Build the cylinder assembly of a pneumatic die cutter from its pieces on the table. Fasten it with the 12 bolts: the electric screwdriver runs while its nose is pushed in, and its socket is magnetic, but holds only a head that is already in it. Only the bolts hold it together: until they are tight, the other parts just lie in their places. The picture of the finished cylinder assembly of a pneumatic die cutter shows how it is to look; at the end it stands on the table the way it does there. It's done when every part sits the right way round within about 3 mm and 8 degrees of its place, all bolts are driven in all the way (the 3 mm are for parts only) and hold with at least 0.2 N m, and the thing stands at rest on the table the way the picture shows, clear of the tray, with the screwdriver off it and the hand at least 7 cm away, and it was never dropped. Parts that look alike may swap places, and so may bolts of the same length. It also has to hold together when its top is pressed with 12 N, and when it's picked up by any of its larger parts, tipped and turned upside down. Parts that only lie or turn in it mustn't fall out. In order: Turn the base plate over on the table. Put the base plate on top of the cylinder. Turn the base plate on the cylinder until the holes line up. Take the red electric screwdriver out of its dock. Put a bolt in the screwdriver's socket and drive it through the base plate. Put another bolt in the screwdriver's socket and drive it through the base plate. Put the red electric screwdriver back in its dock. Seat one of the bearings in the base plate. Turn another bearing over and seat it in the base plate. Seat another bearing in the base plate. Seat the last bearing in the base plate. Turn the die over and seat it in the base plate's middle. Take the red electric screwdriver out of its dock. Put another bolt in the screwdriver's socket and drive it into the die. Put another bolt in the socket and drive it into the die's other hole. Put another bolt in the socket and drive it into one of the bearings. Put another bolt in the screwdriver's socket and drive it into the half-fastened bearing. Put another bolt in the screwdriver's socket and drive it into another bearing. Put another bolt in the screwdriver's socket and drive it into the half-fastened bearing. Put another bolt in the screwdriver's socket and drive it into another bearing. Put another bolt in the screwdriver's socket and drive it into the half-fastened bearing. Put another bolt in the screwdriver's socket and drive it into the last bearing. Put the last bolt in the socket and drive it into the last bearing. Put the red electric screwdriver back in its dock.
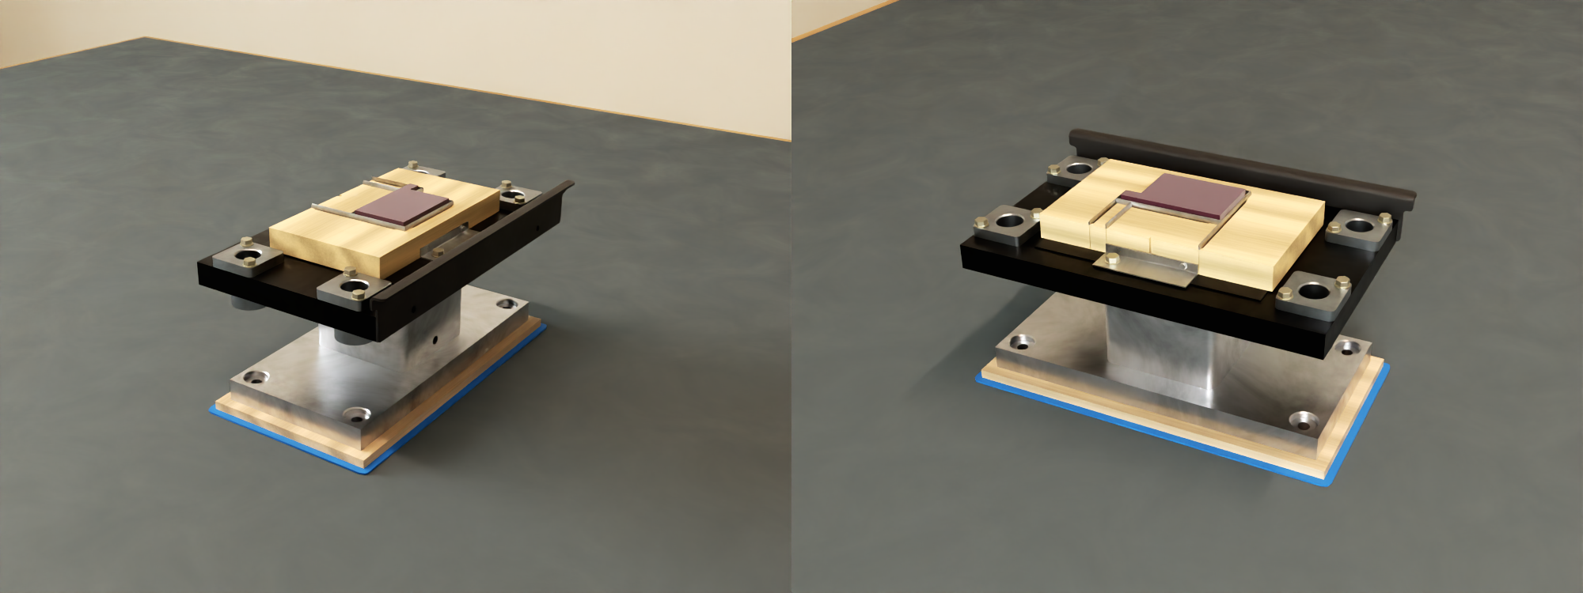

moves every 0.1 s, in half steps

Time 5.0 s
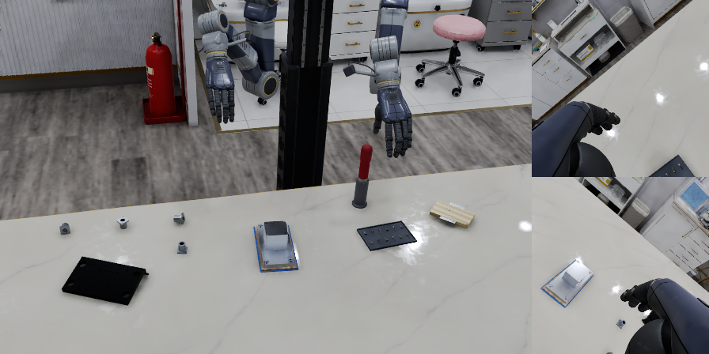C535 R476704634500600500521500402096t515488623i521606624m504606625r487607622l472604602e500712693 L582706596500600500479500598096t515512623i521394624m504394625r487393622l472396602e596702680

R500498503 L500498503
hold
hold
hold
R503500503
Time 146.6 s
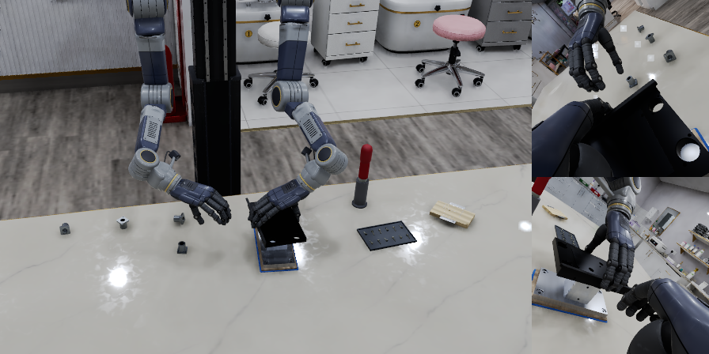C535 R470758577539591488587460472070t515505625i521589626m504589625r487590621l473591608e423712663 L512763582486599497596514523096t515515621i521382616m504387621r487383615l472391598e522706657

L500494503499522501500
L500496503500514500500
L500496503500506500500
hold
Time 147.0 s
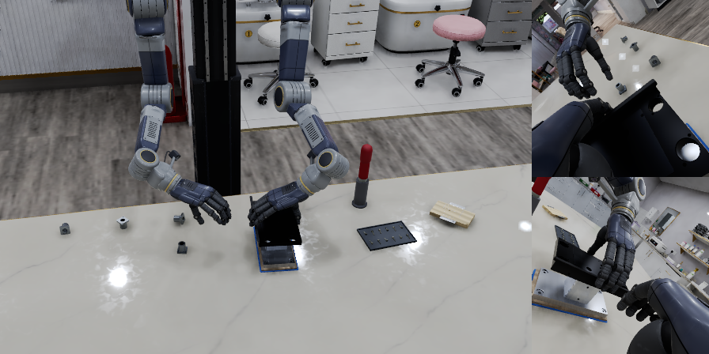C535 R470758577539591488587460472070t515505625i521589626m504589625r487590621l473591608e423712663 L512763582486599499598514512096t515515621i521382616m504387621r487383615l472391598e523704653

hold
hold
L499494501
hold
hold
hold
hold
hold
L500494503i500516506
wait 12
Lr501507503
hold
hold
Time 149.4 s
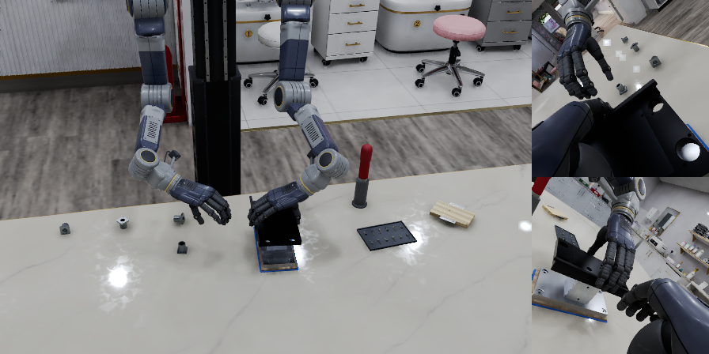C535 R470758577539591488587460472070t515505625i521589626m504589625r487590621l473591608e423712663 L512763582485599499598515512096t515515621i521382616m504387621r487383615l472391598e523704653

Lr500508503
hold
Lm500512502
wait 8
Li499516506
hold
hold
Li500516506
hold
Lr501507503
hold
hold
Lr501508503
hold
Lt498461503
hold
Li501516506
hold
hold
L500498503499500499500
L500504503499502496500
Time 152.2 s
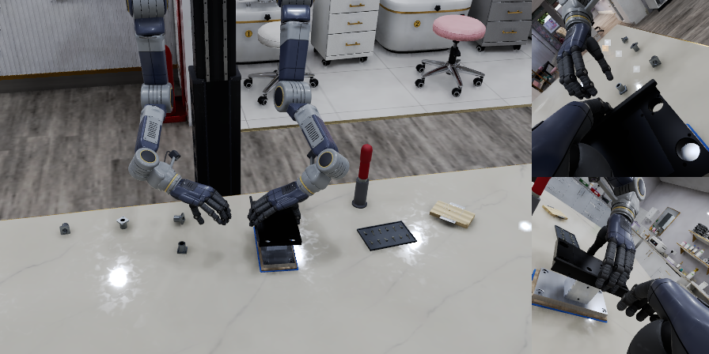C535 R470758577539591488587460472070t515505625i521589626m504589625r487590621l473591608e423712663 L512763582486599498598514512096t515515621i521382616m504388621r488383615l472391598e523704653

L499506504499502496500r500508503
L500504503499500496500
L500506503m501512502
L499506501499502499500
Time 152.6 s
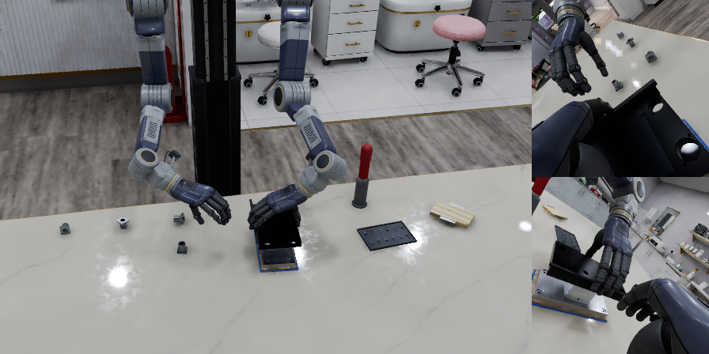C535 R470758577539591488587460472070t515505625i521589626m504589625r487590621l473591608e423712663 L512766582489599498599511511096t515515621i521382616m504388621r487383615l472391598e523704653

L500502503
L501498501
L500498503
L499498504
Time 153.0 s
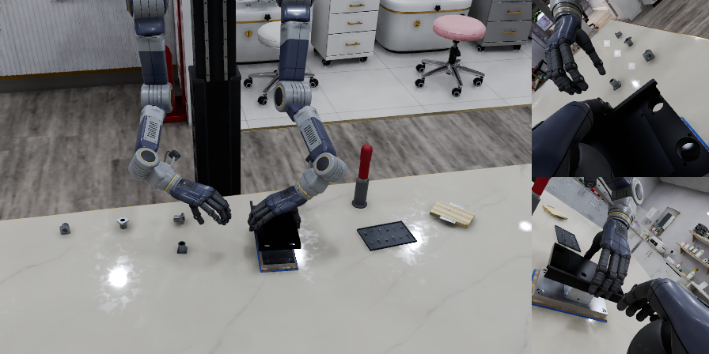C535 R470758577539591488587460472070t515505625i521589626m504589625r487590621l473591608e423712663 L512767582489599498599511510096t515515621i521382616m504388621r487383615l472391598e523704653

L497496506
hold
L496500504t499462502i499514505m500510502l500501501
L496500501t500462502m500509502
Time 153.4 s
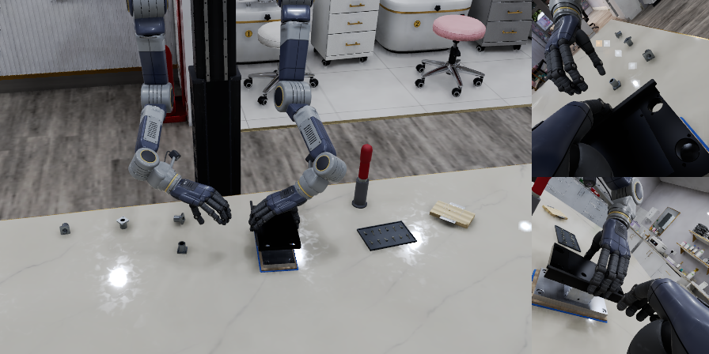C535 R470758577539591488587460472070t515505625i521589626m504589625r487590621l473591608e423712663 L512767582489599498599511511096t514512622i521385617m504391621r487385616l472391598e523704653

L496500501500500500500
L499502501
hold
L500500503t500462502
hold
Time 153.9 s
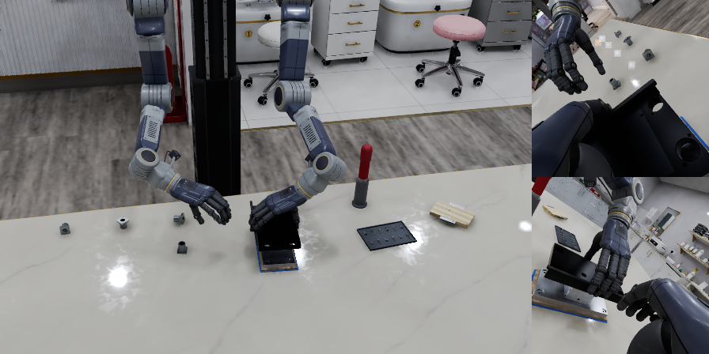C535 R470758577539591488587460472070t515505625i521589626m504589625r487590621l473591608e423712663 L512767582490599498599511510096t514511622i521385617m504391622r487385616l472391599e523704653

L499500504t500462502
hold
Lt501462502
hold
hold
L497500503m499510502
hold
hold
hold
Lt502462502
hold
Li500513505
hold
hold
hold
hold
Lm500510502
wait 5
Lr500506503
Lt502462502
Lr501507503
Lr501508503
hold
hold
Lt503462502i499513504
hold
Lr500508503
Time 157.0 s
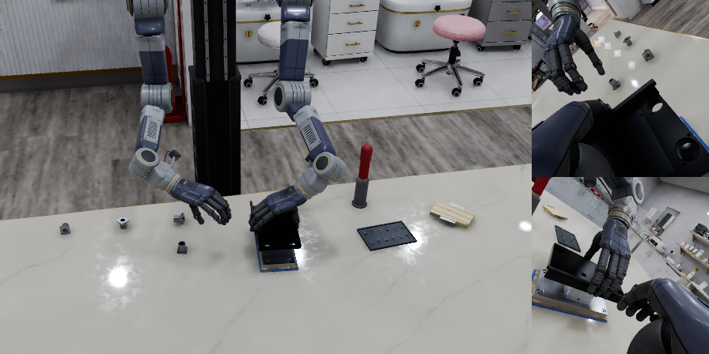C535 R470758577539591488587460472070t515505625i521589626m504589625r487590621l473591608e423712663 L512767582490599498599511510096t515512622i520385617m503391622r487386617l472391599e523704653

Lt502462502
L497500503
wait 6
Li500512504
Lt501462502
hold
hold
hold
hold
Lr501507502
hold
hold
Lr501506502
hold
hold
hold
Lr500506502
hold
Li501512505
Lt500462502
hold
Lm501510503
Li500512504
L497504503t500471503i500509503m500508502r501504502
Lt500491502i500503501m500503500r500501501
Lt500501500i500499500m500500499r500499500l500499499
Lt500502499i500498499m500498498r500498498l500498498
Lt500502499i500497498m500497498r500497497l500496497
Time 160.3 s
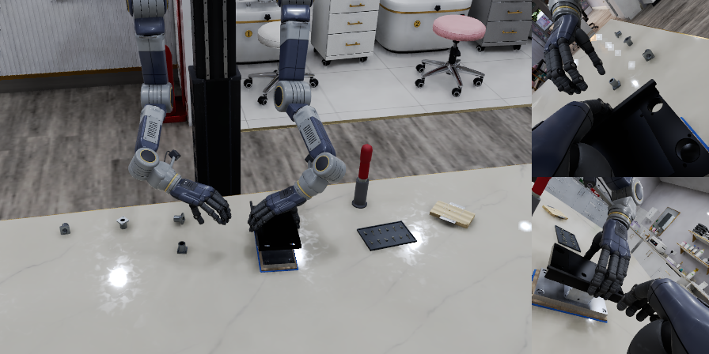C535 R470758577539591488587460472070t515505625i521589626m504589625r487590621l473591608e423712663 L512768582489599498599511511096t514516621i521383617m504390621r487384616l472391599e523704653

Lt500502498i500496496m500496497r500496496l500495497
Lt500511494i500490492m500487492r500489492l499489490
Lt502519486i500490493m500484490
Lt500516489r500491494
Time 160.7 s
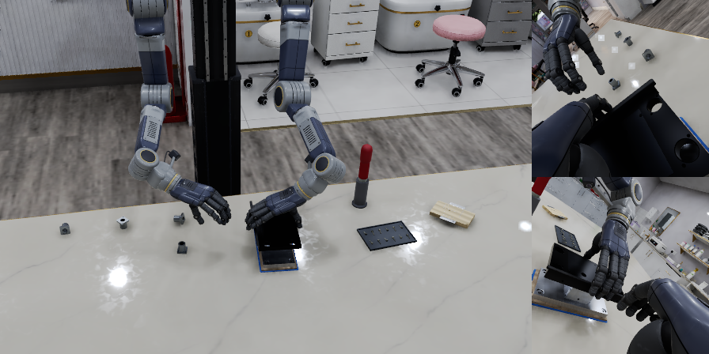C535 R470758577539591488587460472070t515505625i521589626m504589625r487590621l473591608e423712663 L512768582489599498599511511096t515527615i521374609m504377614r487374609l471381591e523704653

Lt500507493m500494495l499496495
Lt499502498m500498498l499496495
hold
Lt500501499
Ll499497496
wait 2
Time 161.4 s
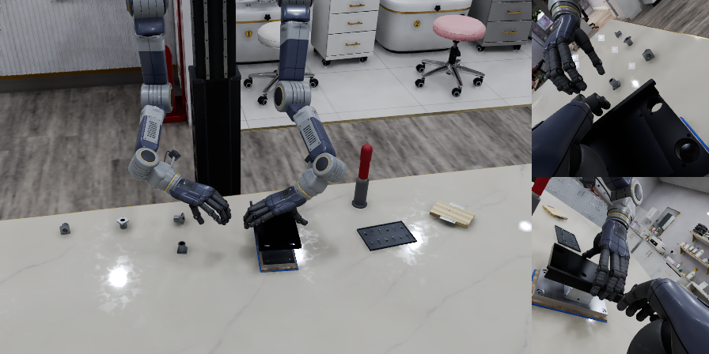C535 R470758577539591488587460472070t515505625i521589626m504589625r487590621l473591608e423712663 L512768582489599498599511511096t515535607i521371608m504371609r487370606l470378587e523704653

L500496503
L501488501
L503480503
L503466503
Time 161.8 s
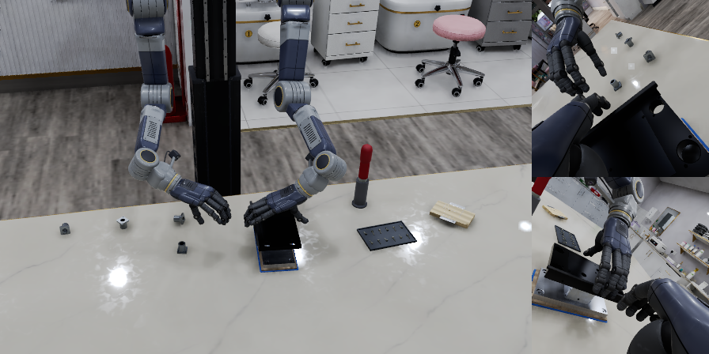C535 R470758577539591488587460472070t515505625i521589626m504589625r487590621l473591608e423712663 L512766582489599498599511511096t515535607i521371608m504371609r487370606l470378587e523704654

L504454501
L504452501
L504456504
L503466503
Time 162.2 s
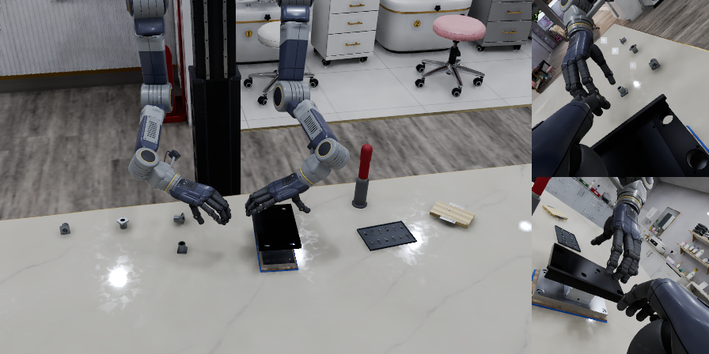C535 R470758577539591488587460472070t515505625i521589626m504589625r487590621l473591608e423712663 L513756582489599498599511511096t515535607i521371608m504371609r487370606l470378587e523704655

L501476501
L501486501
hold
hold
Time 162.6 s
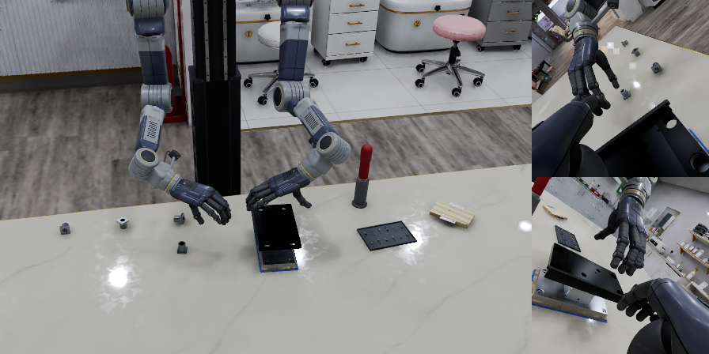C535 R470758577539591488587460472070t515505625i521589626m504589625r487590621l473591608e423712663 L514753582489599498599511511096t515535607i521371608m504371609r487370606l470378587e523704654

hold
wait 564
R499496501 L503496503500498500500
R496488501499502499500 L508488506500496503500
R489478500499504496500 L517476511499490504500
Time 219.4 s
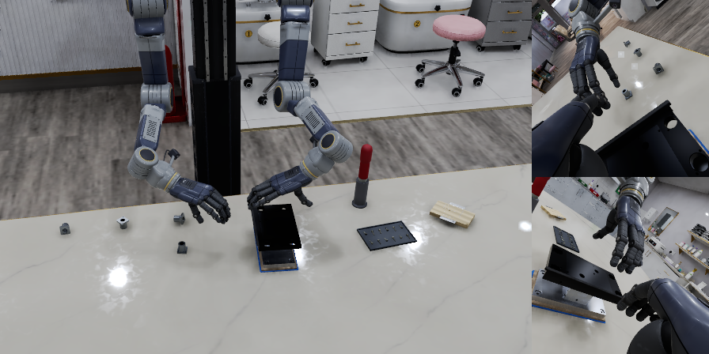C535 R469757577539591487586459471070t515505625i521589626m504589625r487590621l473591608e423712663 L515751583488599498598512513096t515535607i521371608m504371609r487370606l470378587e523705655

R477460497499504493500 L528458517497484506500
R469442494497506492500 L537442523497478508500
R460424491494508489500 L542428528497472511500
R456414490496508487500 L549418533496468513500
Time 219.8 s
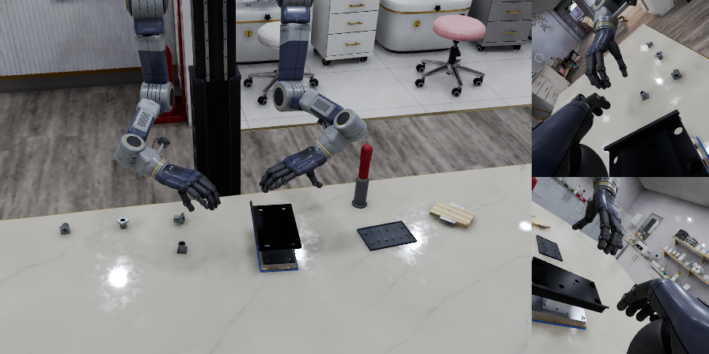C535 R462743575545587482582452468070t515505625i521589626m504589625r487590621l473591608e423712665 L523737588482598492593520530096t515535607i521371608m504371609r487370606l470378587e523707660

R453414490496510487500 L554414534496468513500
R455418491496510487500 L554416534497468514500
R455420491497508486500 L549422533496468513500e499502504
R456420490496508487500 L544424533494470511500
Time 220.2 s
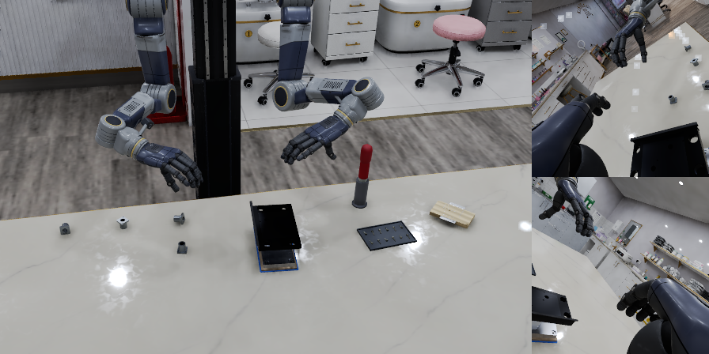C535 R452724572552582477574443464070t515505625i521589626m504589625r487590621l473591608e423712663 L534720594476596483581530551096t515535607i521371608m504371609r487370606l470378587e524708664

R459418490496508487500 L542418528494470511500
R459416490494508486500 L545412528491468511500
R459416490494508486500 L549412533490468510500e521498499
R458418494497508489500 L551414537490468510500e533500507
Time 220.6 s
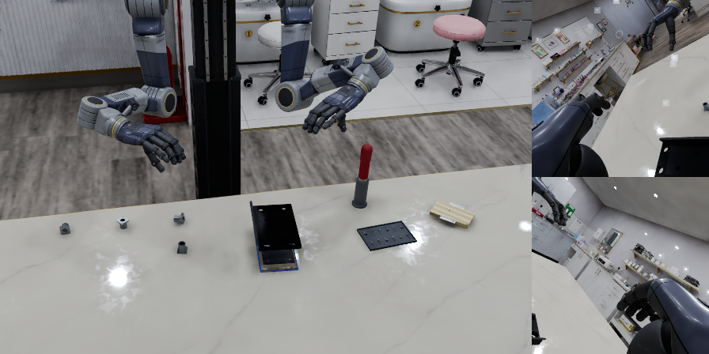C535 R443706569558576470566434463070t515505625i521589626m504589625r487590621l473591608e424712657 L544701600474592470564539566096t515535607i521371608m504371609r487370606l470378587e526708664

R459420501499510493500 L548416537490466510500e537500509
R456422507501510499500 L544420533490468510500e537500506
R452422517506510508500 L537428528491474508500e538498504
R450426524508512517500 L531442523493478507500e535496501
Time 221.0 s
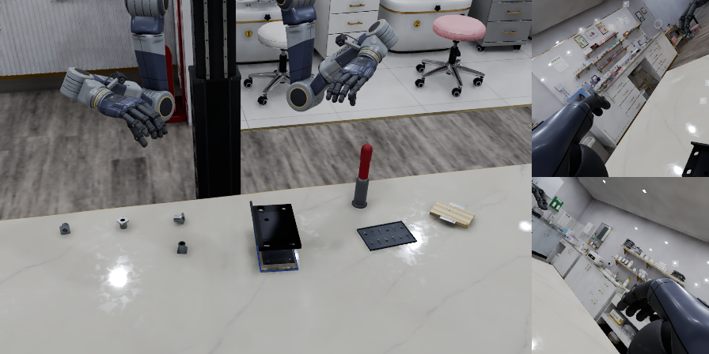C535 R433689572554578467564437456070t515505625i521589626m504589625r487590621l473591608e423710649 L554684606476588459545548575096t515535607i521371608m504371609r487370606l470378587e534708665

R455440525511510523500 L524460516494484506500
R463454523511508520500 L516474510497490503500e517496497
R476468516508506514500 L507488504
R486482511504504510500e482492482 L503496503
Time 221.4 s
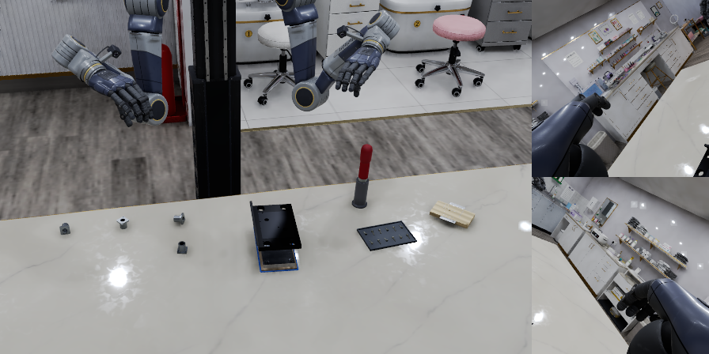C535 R426680576541586470568449448070t515505625i521589626m504589625r487590621l473591608e420707637 L557679608477587456539550577096t515535607i521371608m504371609r487370606l470378587e538707665

hold
hold
R500498503
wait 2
R500502503 L499502501
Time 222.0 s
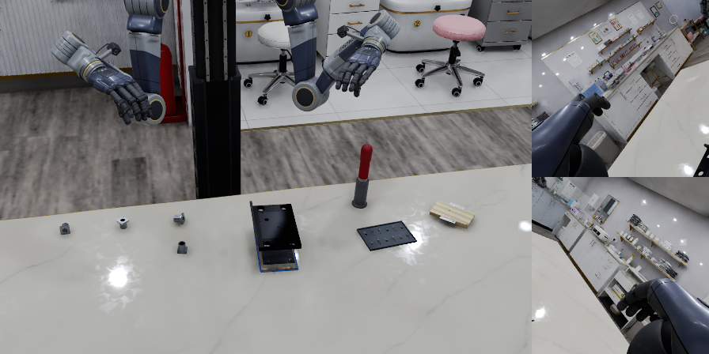C535 R425680576540587470569450448070t515505625i521589626m504589625r487590621l473591608e418707637 L557679608477587456539550577096t515535607i521371608m504371609r487370606l470378587e538707665

R500508503e500508500 L500510503e500510503
R500520503e500522497 L500522503e501524501
R499534501e499536496 L500534503e501536499
R499544501e499546496 L499544501e500546497
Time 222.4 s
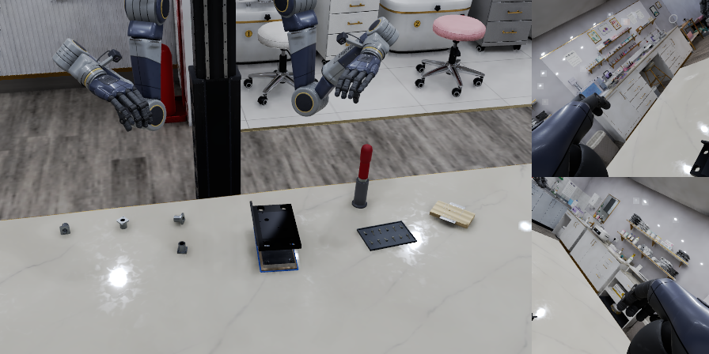C535 R425686576540587470569450448070t515505625i521589626m504589625r487590621l473591608e418712637 L557686608477587456539550577096t515535607i521371608m504371609r487370606l470378587e538712665

R499554501e500554497 L499552501e500556497
R500562503e499564496 L500560503e501564499
R500566503e496572493 L500564503e504572496
R500566503e494580486 L499566501e509580492
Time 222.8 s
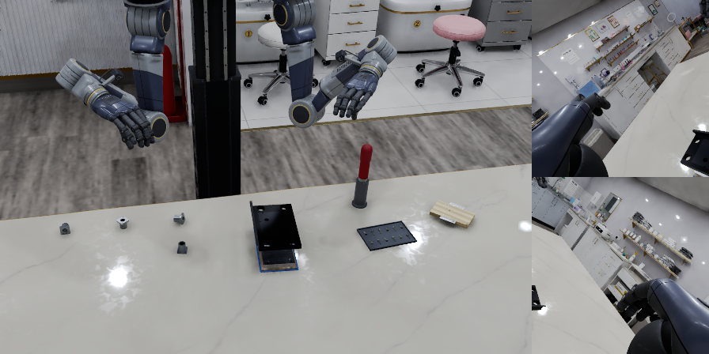C535 R425700576540587470569450448070t515505625i521589626m504589625r487590621l473591608e419723639 L557699608477587456540550577096t515535607i521371608m504371609r487370606l470378587e536723667

R500566503e492586480 L497566503e516588487
R500564503e489590475 L499564504e520592483
R500558503e486592469 L499558504e526592477
R501548504e485588465 L497550503e530590476
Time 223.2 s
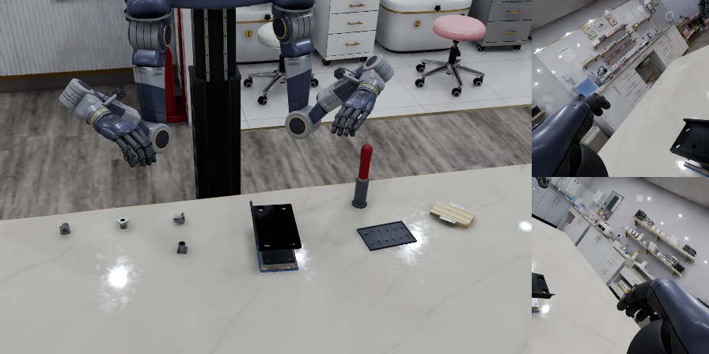C535 R425713576540587471570451448070t515505625i521589626m504589625r487590621l473591608e420733642 L557712608477587457540549577096t515535607i521371608m504371609r487370606l470378587e534733668

R501538504e483582463 L499538501e533582473
R501524504e482568462 L499524501e533568473
R500512503e485550465 L497512503e530552476
Re489532472 Le521534482
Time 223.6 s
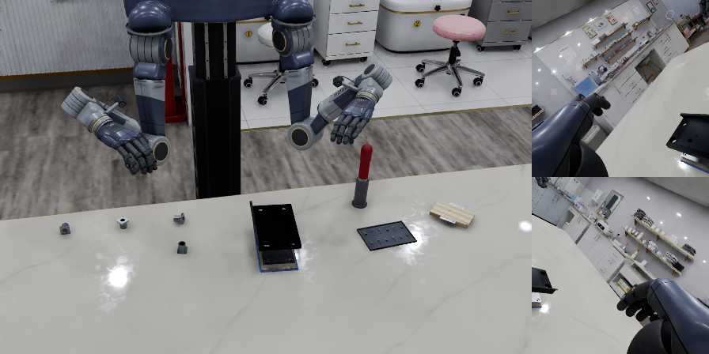C535 R425718576540587470569450448070t515505625i521589626m504589625r487590621l473591608e419742639 L557717608477587456540550577096t515535607i521371608m504371609r487370606l470378587e536743667

hold
R500498503
hold
hold
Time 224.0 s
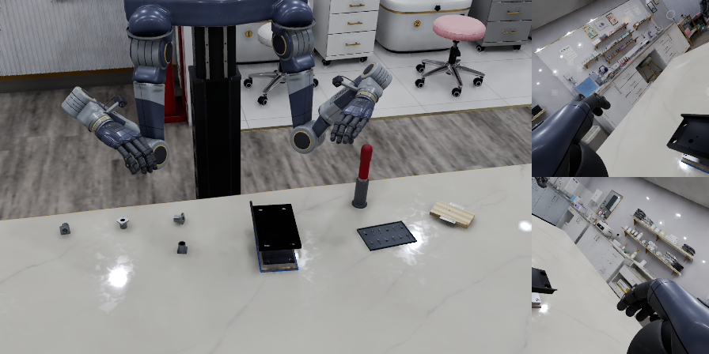C535 R425717576540587470569450448070t515505625i521589626m504589625r487590621l473591608e418745637 L557717608477587456539550577096t515535607i521371608m504371609r487370606l470378587e538745665

hold
hold
hold
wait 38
L500496503
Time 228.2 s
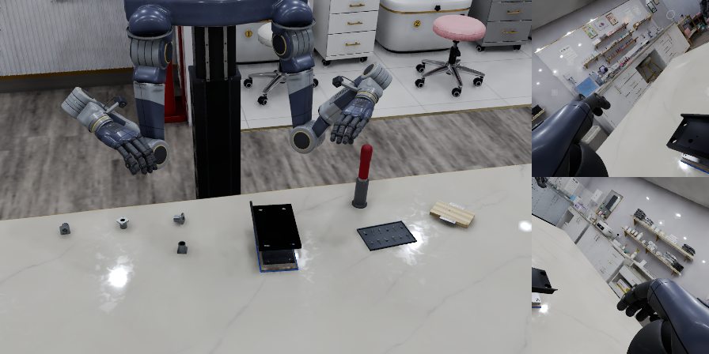C535 R425718576540587470569450448070t515505625i521589626m504589625r487590621l473591608e418745637 L557717608477587456539550577096t515535607i521371608m504371609r487370606l470378587e538745665

L500490503
L499484501e514496497
L499480501
L499482501e516496499
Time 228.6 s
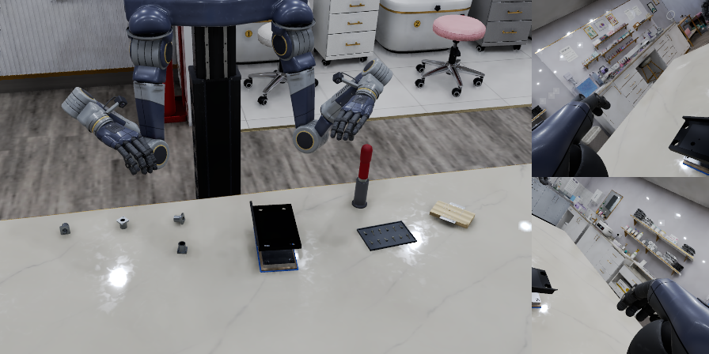C535 R425718576540587470569450448070t515505625i521589626m504589625r487590621l473591608e418745637 L557714608477587456540550577096t515535607i521371608m504371609r487370606l470378587e540744664

L499484501
L500486503
Le508500503
hold
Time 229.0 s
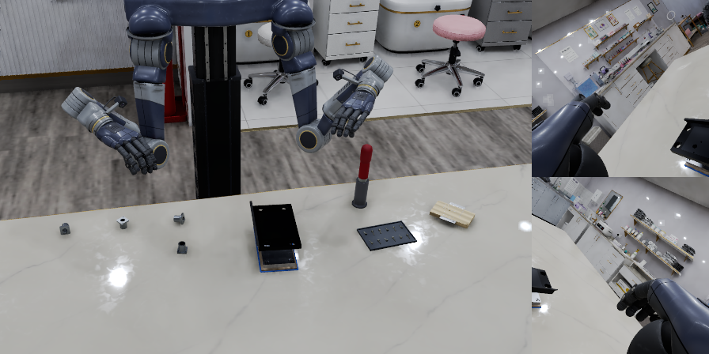C535 R425718576540587470569450448070t515505625i521589626m504589625r487590621l473591608e418745637 L557712608477587456539550577096t515535607i521371608m504371609r487370606l470378587e543743664

hold
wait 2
B499502500
B497507500
B493514500
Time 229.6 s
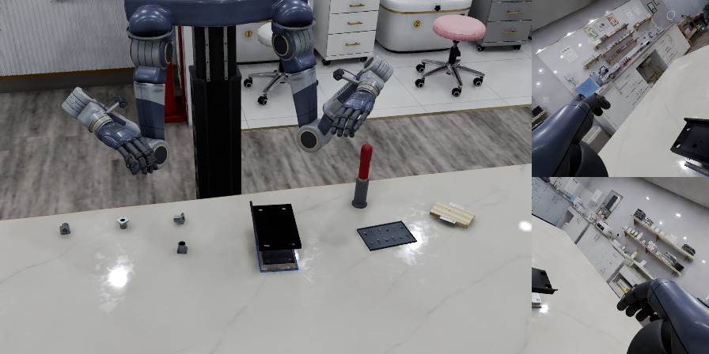C535 R426718576540587470569450448070t515505625i521589626m504589625r487590621l473591608e419745638 L557712608477587456540550577096t515535607i521371608m504371609r487370606l470378587e544743665

B489523500
B484531500
B481538500
B478544500
